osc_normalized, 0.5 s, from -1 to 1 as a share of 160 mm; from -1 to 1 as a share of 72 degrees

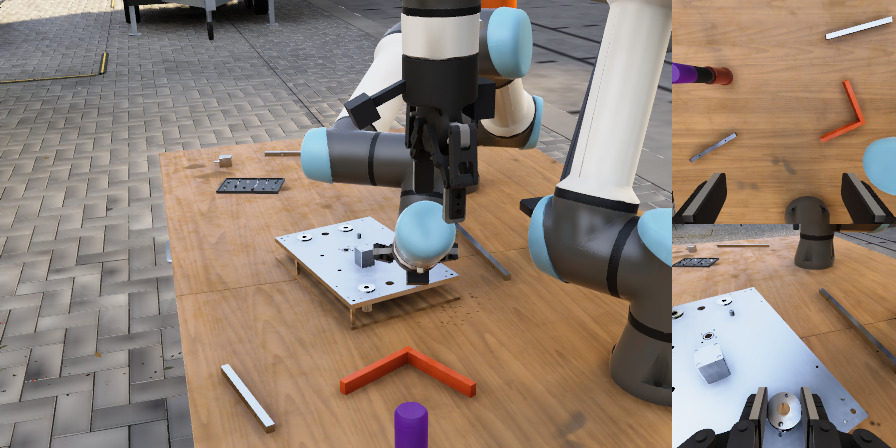R 326 115 849, -22 -83 -52, -96 27 -2, 27. L 429 496 1100, 0 0 -100, 0 -100 0, 85. Camera 708 1235 1393, -21 -90 -38, -97 24 -4

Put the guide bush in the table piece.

[-0.001, -0.003, -0.035, 0.000, 0.000, 0.000, 0.97, 0.000, 0.000, 0.000, 0.000, 0.000, 0.000, -1.00]
